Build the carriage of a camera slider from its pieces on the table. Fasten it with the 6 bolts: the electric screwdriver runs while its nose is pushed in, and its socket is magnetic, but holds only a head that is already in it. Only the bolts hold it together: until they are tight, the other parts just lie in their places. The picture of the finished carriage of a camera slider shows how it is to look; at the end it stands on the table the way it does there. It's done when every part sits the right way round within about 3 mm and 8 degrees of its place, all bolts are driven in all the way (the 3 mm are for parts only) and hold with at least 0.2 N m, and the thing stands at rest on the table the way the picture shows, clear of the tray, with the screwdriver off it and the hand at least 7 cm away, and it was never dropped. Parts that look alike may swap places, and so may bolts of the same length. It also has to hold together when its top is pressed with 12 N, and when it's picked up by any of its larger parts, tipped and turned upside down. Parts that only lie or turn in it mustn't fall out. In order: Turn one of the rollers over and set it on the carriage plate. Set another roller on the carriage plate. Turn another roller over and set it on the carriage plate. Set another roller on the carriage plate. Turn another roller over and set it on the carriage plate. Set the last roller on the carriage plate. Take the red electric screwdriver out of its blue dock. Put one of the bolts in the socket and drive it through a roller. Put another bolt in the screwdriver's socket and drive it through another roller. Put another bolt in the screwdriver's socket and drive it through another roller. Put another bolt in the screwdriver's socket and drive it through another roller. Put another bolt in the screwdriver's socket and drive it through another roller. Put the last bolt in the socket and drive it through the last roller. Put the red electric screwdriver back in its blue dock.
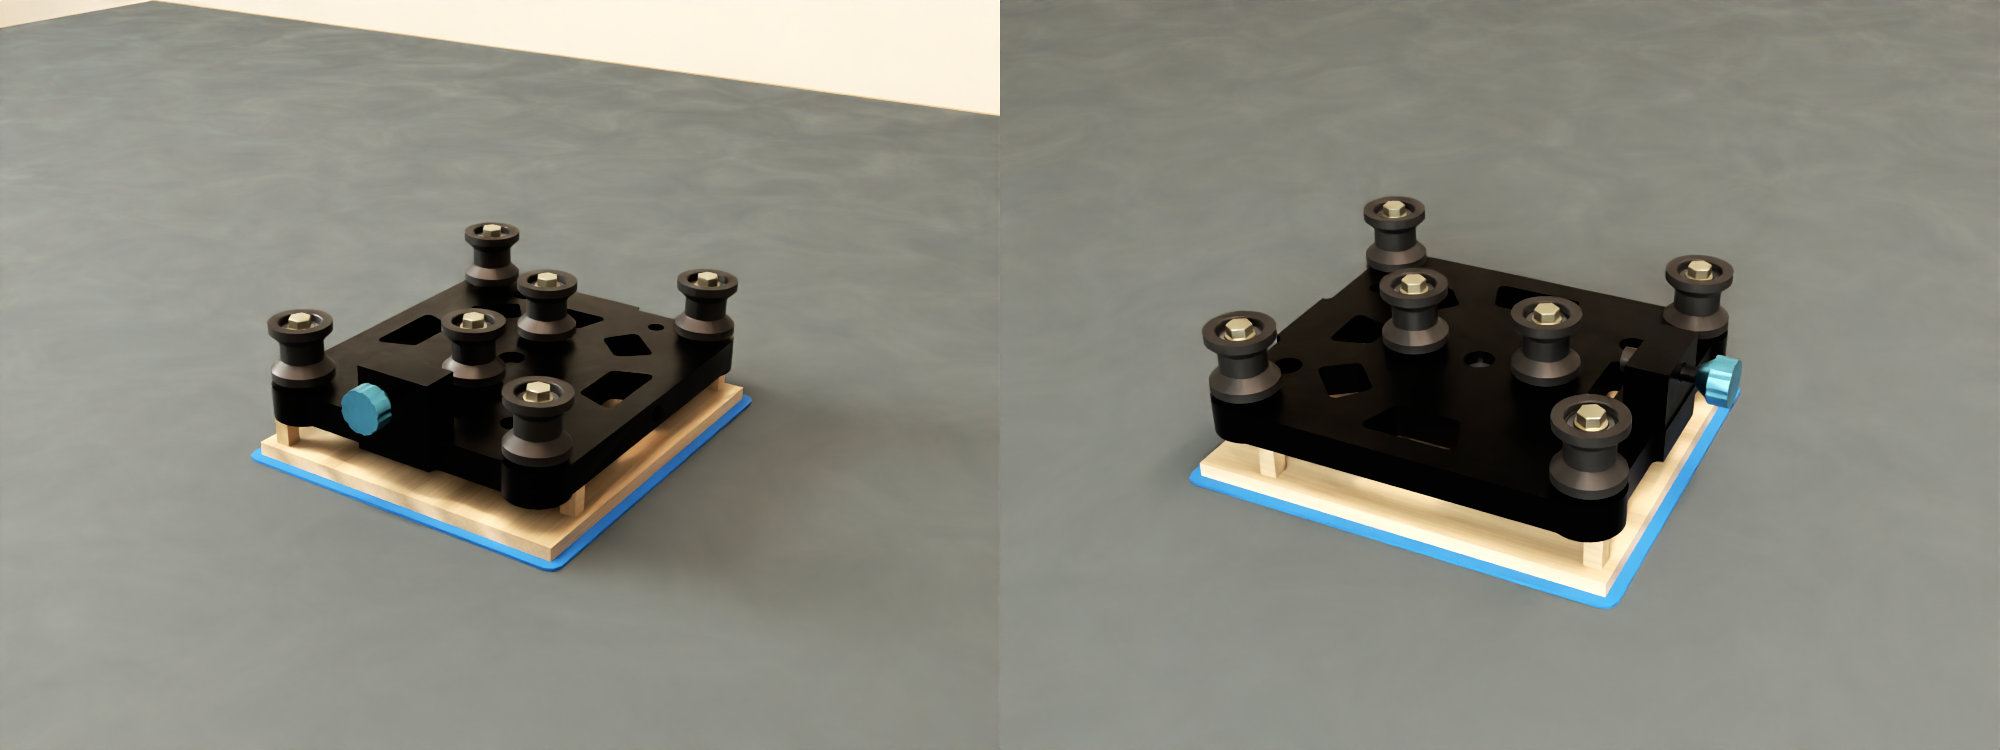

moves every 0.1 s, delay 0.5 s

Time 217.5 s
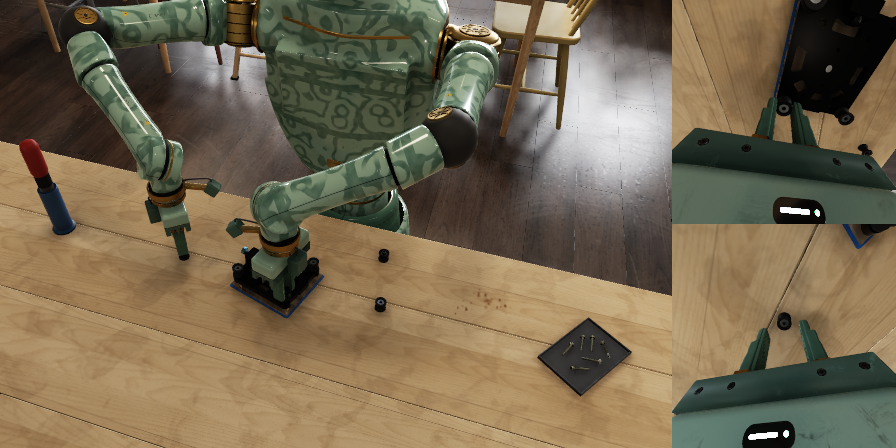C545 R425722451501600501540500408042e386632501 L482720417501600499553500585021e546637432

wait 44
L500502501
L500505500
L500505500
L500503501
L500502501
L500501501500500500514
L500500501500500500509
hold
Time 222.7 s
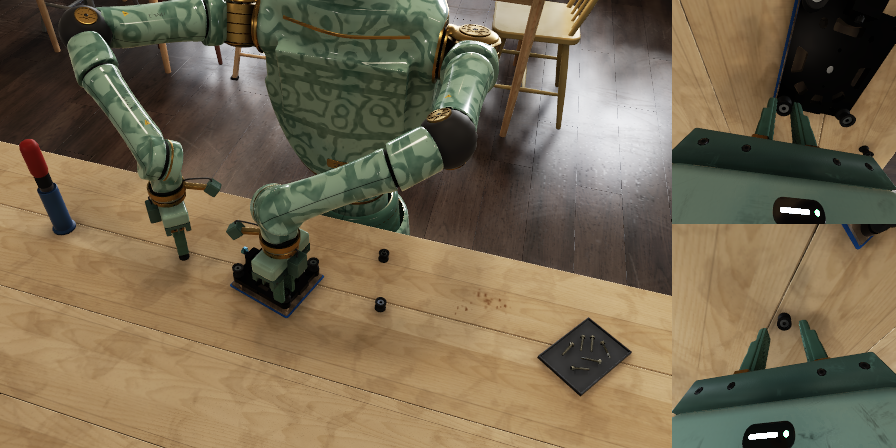C545 R425722451501600501540500408042e386632501 L482721417501600499553500585021e546638432

hold
hold
hold
hold
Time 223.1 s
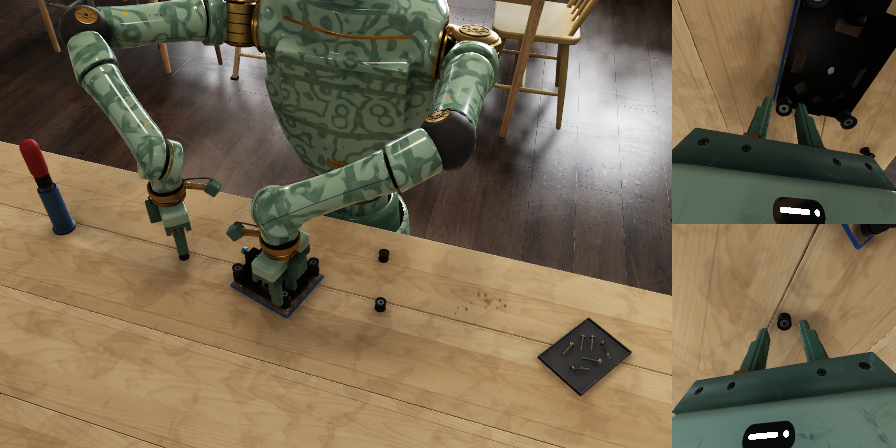C545 R425722451501600501540500408042e386632501 L482722417501600499553500585034e546639432

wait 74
R501501501500500500493
R501506500
R501512500
R500515500
R500516501e499515498
R500514500
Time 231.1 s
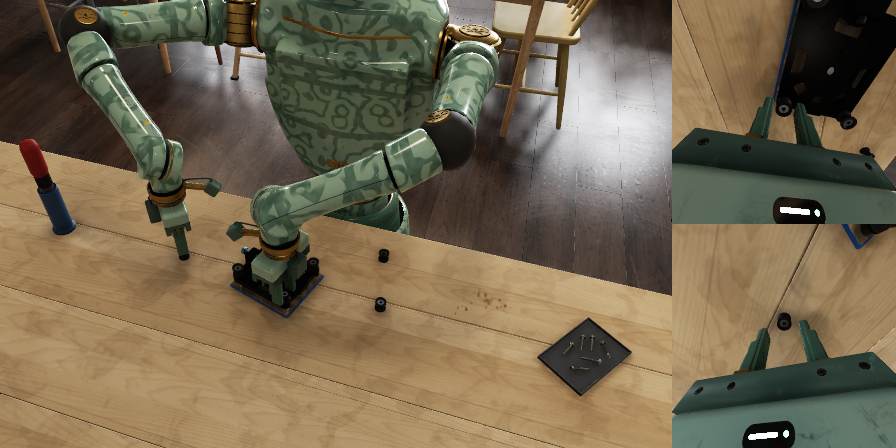C545 R425722451501600501540500408041e386632501 L482722417501600499553500585030e546639432

R500511500500500500503e498513500
R501505500
R500501500500500500495
R500499500
